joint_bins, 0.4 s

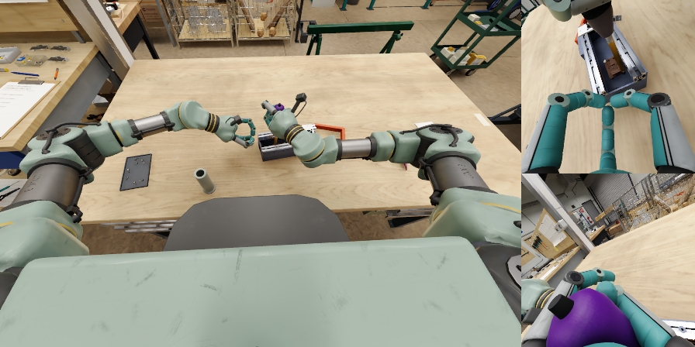R joints 66 39 -97 120 -15 -63 -89, 576 -38 184, 86 50 -5, 18 -40 -90, 11, tips 0 3 136, -13 -8 57, 19 -13 85. L joints 68 35 -89 90 -78 40 -147, 537 4 69, 10 -81 -58, -98 -17 7, 8, tips 0 12 133, 10 -6 133, -10 -6 132. Torso joints 323. Base. Camera 92 -3 580, 49 -2 -87, -5 -100 0

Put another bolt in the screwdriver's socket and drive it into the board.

127 128 128 126 126 129 129 0 128 128 128 127 127 126 128 128 128 128 128 128 128 128 128 128 13 128 128 128 128 128 128 128 128 128 128 128 128 128
